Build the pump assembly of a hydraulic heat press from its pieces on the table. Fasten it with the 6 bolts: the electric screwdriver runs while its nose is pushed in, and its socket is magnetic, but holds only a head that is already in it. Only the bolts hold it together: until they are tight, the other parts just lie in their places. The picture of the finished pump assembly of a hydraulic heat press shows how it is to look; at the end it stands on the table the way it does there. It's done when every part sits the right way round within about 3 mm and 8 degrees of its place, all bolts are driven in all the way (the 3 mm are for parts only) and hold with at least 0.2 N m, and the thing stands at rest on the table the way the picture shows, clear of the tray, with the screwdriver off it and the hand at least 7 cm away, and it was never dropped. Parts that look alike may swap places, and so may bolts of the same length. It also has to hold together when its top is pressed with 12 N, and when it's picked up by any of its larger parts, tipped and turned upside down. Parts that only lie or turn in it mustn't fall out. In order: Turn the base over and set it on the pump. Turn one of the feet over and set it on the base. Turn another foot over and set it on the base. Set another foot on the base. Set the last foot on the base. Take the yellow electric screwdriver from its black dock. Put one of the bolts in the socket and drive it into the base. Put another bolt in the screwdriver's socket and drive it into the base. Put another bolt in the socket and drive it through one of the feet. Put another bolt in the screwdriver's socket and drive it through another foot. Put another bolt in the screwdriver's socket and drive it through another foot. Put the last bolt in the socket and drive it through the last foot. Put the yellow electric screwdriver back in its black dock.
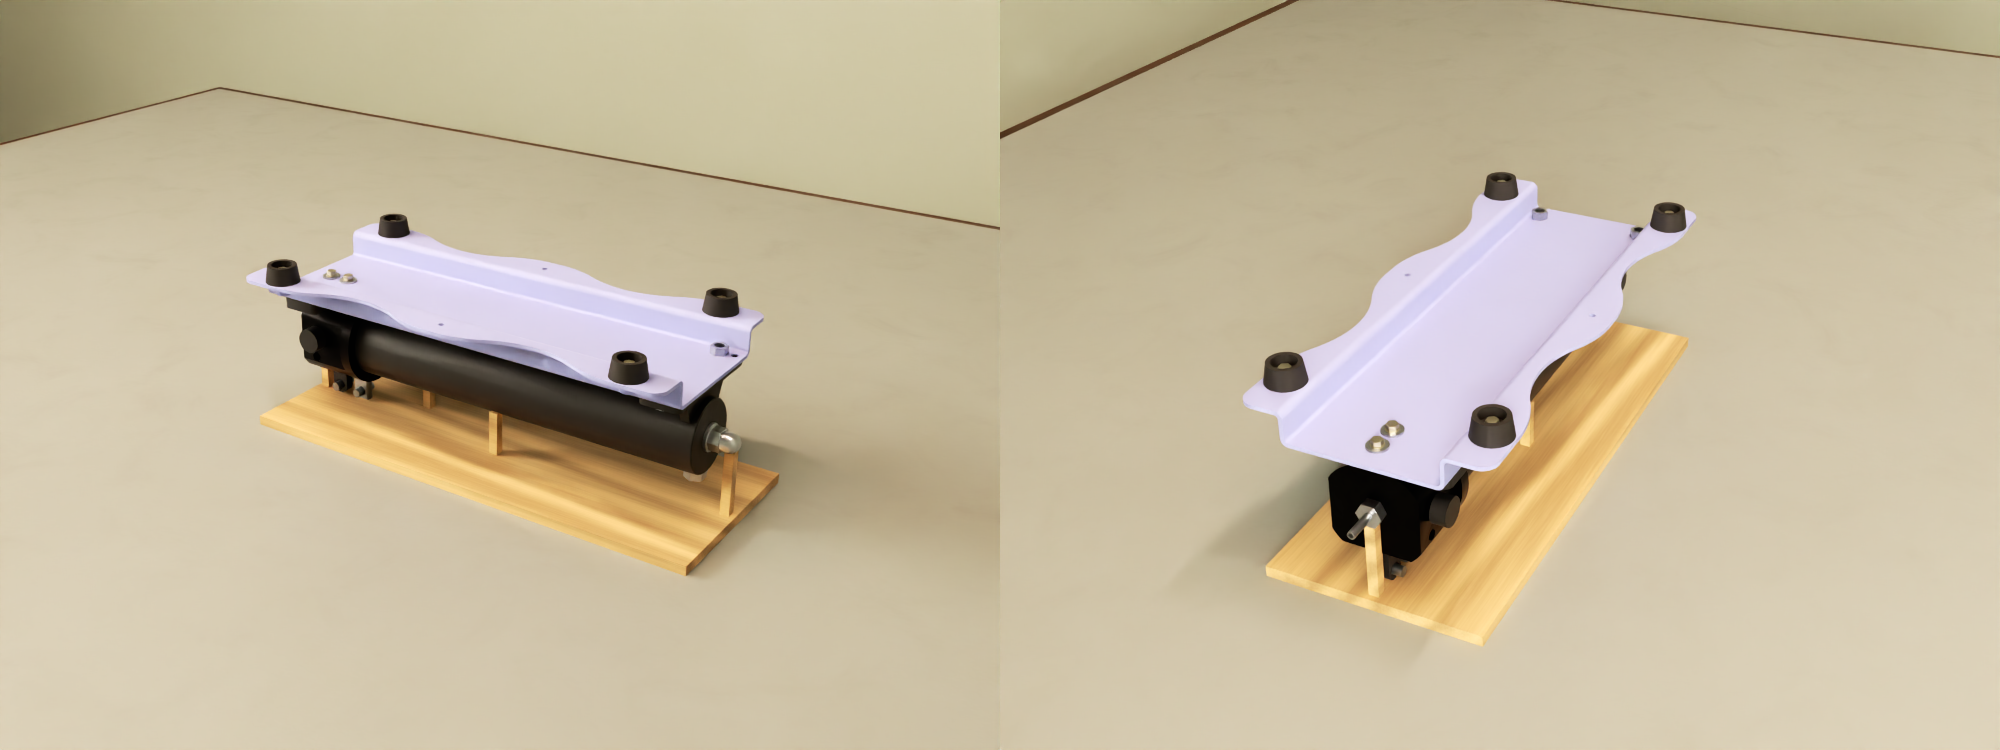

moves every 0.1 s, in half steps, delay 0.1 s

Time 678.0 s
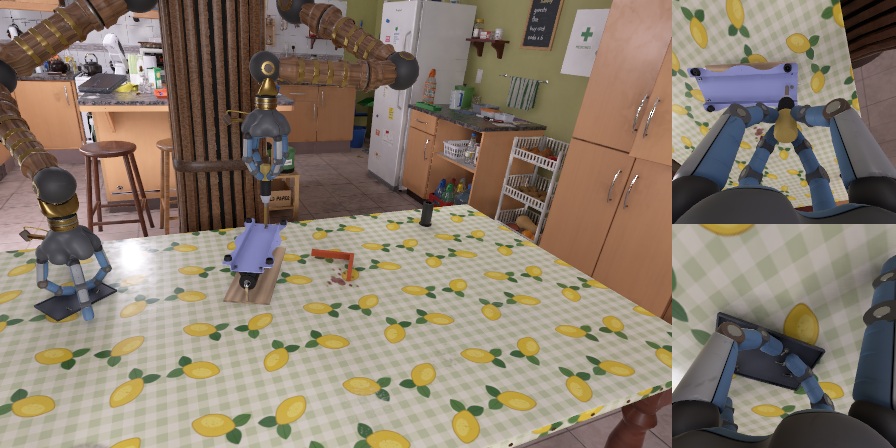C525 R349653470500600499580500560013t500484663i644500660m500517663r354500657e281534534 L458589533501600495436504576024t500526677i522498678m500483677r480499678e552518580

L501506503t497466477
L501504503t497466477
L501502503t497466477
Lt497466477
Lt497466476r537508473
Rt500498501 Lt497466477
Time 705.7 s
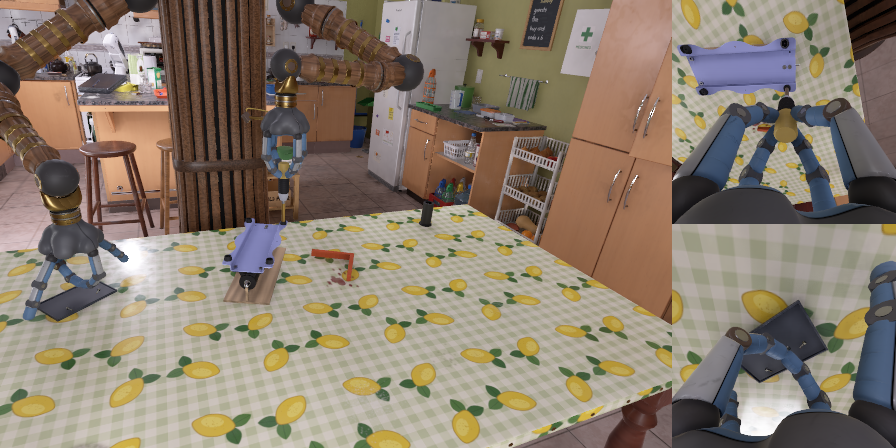C525 R353647467500600500595500468000t500492662i636500666m500508662r364500666e283535533 L471587533501600497436503577024t500527677i522499678m500483677r480499678e558520592

Lt497465476
Lt497465476
Ri500500499 Lt497465476r536511473
Lt497465476
Ri500500499 Lt497465476
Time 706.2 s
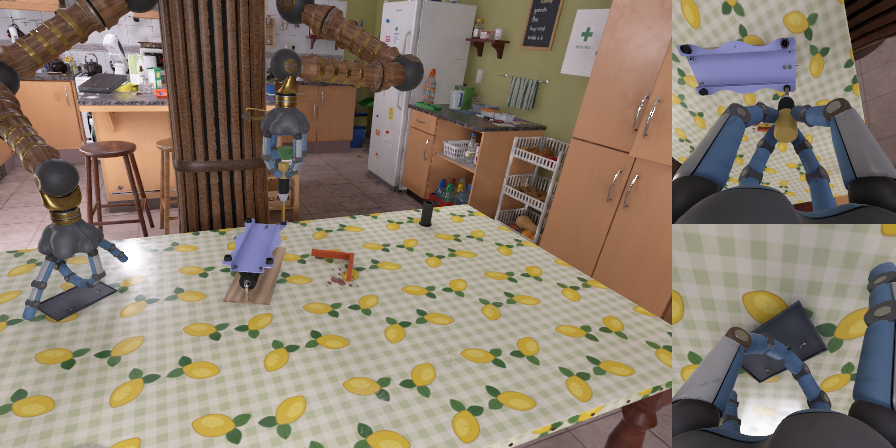C525 R353647467500600500595500468000t500492662i635500666m500508662r364500666e283535533 L471587533501600497436503577024t500527677i522499678m500483677r480499678e558520592

Lt497465476
Lt497465476
Ri500500501 Lt497465476
Lt497465476
Lt497465476
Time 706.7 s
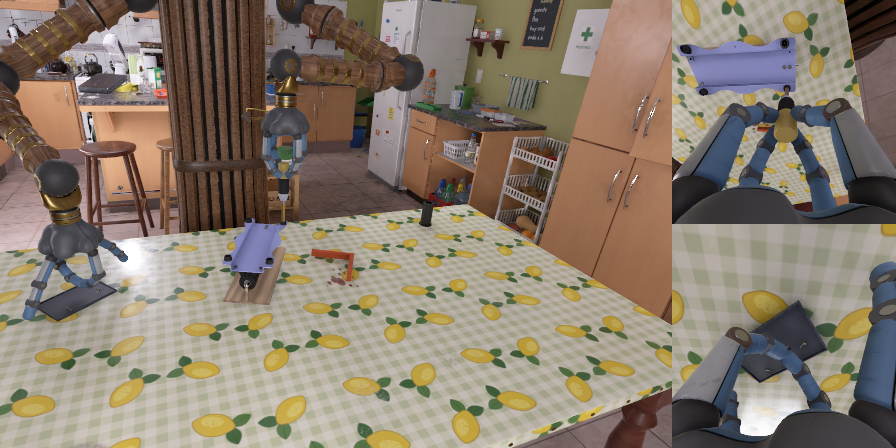C525 R353647467500600500595500468000t500492662i636500666m500508662r364500666e283535533 L471587533501600497436503577024t500527677i522499678m500483677r480499678e558520592

Lt497465476
Lt497465476
Lt497465476
Lt497465476
Lt497465476m500523486
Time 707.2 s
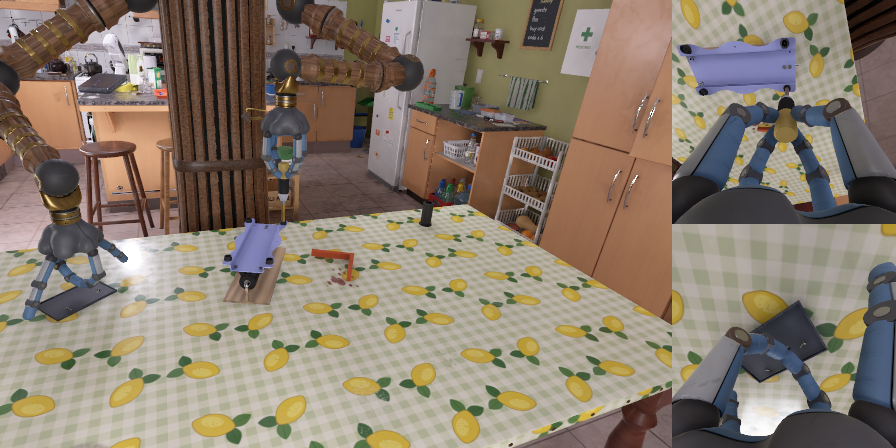C525 R353647467500600500595500468000t500492662i635500667m500508662r364500666e283535533 L471587533501600497436503577024t500527677i522499678m500483677r480499678e558520592

Lt497465476
Lt497465476r537511473
Lt497465476
R502492501 L503504504t497465476
R502484501 L504508502t497465476r536511473
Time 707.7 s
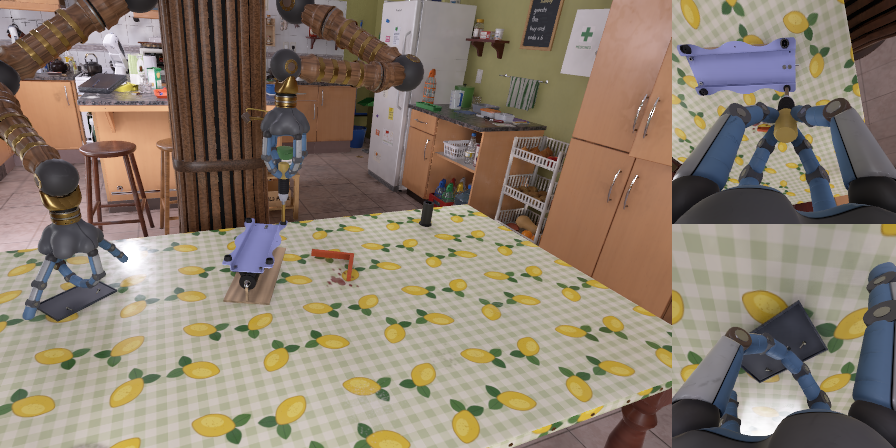C525 R353647467500600500595500468000t500492662i635500667m500508662r364500666e283535533 L471587534501600497436503577024t500527677i522499678m500483677r480499678e558520592

R507470503502502496500 Lt497465476
R516458508503508490500 Lt497465476
R525458512506514483500 Lt497465476r537511473
R533464514510518476500 L501506503t497465476
R540470515512520475500 Lt497465476
